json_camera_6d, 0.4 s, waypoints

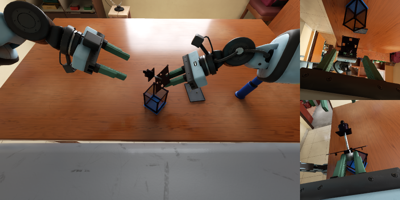R 60 -68 423, -83 28 48, 0 -86 51, 19. L -80 -104 361, 83 28 48, 4 -89 46, 70. Base. Head 0 60. Camera 1279, 0 -50 -87
{"right": {"position": [0.060, -0.068, 0.423], "rotation": [-0.553, -0.423, -0.718, 0.001, -0.862, 0.506], "gripper": 0.019}, "left": {"position": [-0.080, -0.104, 0.361], "rotation": [-0.557, 0.365, 0.746, 0.037, -0.886, 0.462], "gripper": 0.070}, "base": [0.000, 0.000, 0.000], "head": [0.000, 1.047]}

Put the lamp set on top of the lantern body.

{"right": {"position": [0.037, -0.069, 0.425], "rotation": [-0.548, -0.420, -0.723, 0.003, -0.866, 0.500], "gripper": 0.009}, "left": {"position": [-0.061, -0.098, 0.371], "rotation": [-0.544, 0.423, 0.724, -0.004, -0.865, 0.503], "gripper": 0.070}, "base": [0.000, 0.000, 0.000], "head": [-0.003, 1.045]}
